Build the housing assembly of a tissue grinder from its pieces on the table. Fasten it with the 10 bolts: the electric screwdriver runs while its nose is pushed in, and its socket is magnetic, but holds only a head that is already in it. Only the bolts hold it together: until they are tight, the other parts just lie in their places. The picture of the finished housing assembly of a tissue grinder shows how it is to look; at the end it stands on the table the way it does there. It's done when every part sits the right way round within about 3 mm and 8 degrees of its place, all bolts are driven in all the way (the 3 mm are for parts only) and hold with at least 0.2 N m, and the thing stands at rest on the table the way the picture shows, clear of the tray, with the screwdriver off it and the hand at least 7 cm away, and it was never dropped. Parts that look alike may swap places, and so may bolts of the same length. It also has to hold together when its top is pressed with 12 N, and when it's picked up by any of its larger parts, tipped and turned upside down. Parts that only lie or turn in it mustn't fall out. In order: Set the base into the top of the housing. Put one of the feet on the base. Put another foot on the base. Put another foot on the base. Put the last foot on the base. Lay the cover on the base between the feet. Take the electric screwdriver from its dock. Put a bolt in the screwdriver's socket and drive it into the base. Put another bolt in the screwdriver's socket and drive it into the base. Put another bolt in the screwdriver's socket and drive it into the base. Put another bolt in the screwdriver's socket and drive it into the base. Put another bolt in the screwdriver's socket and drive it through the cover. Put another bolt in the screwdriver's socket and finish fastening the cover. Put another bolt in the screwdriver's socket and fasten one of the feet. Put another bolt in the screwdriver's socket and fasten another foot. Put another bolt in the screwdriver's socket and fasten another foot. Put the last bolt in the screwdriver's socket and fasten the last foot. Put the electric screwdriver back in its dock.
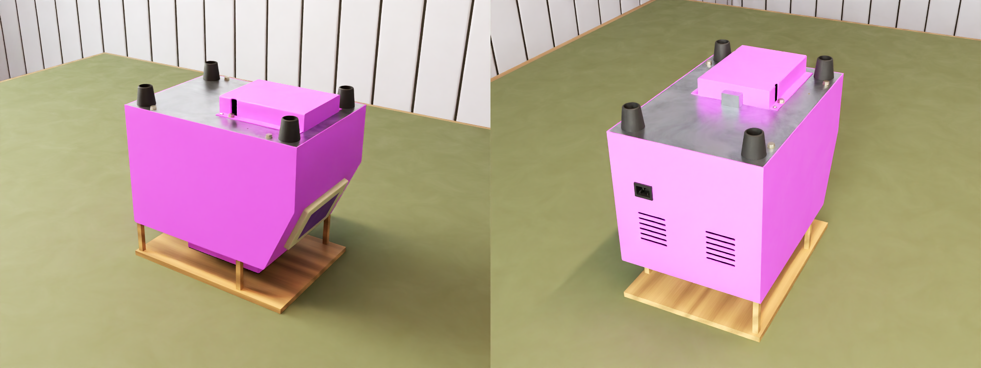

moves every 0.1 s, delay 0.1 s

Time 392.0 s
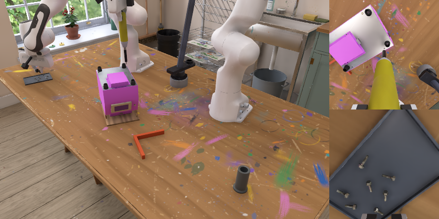C532 R319672628500600500404500528015e403542621 L455577555502600500522500598034e574516540

R500506500500503500500 L500506501
R499506500500503500500 L500507501
R499507500500504500500 L501508500
R500508500500504500500 L501507500
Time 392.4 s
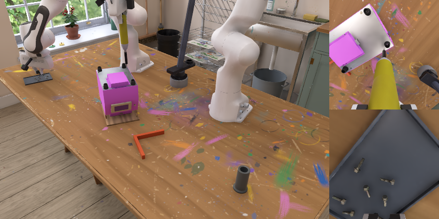C532 R319675628500600500405500532012e402543620 L456580555502600500522500598034e574516540

R501508500 L500506500
R500506500500501501500 L499504501
R499505500500501501503 L500503500
R499504500 L500503500
